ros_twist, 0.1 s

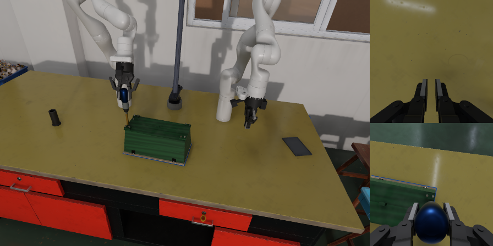R 453 -141 305, 43 6 -90, 13 -99 0, 35. L 432 422 232, 0 0 -100, -99 -17 0, 11. Camera 1310 262 809, -81 -11 -58, -17 98 5

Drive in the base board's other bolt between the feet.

right_twist: {linear: {x: -0.001, y: 0.001, z: -0.010}, angular: {x: 0.00, y: 0.00, z: 0.00}}
right_gripper: {position: 0.025}
left_twist: {linear: {x: 0.000, y: 0.000, z: 0.000}, angular: {x: 0.00, y: 0.00, z: 0.00}}
left_gripper: {position: 0.011}
